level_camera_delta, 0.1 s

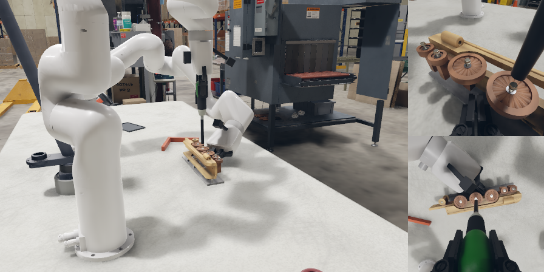R -9 171 1093, 0 100 0, 16 0 -99, 34. L 24 411 1087, -48 41 -77, -85 0 53, 3. Camera 1201, 0 29 96, 100 1 0

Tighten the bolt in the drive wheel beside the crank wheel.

R501504499501491500466 L499505500501500500503
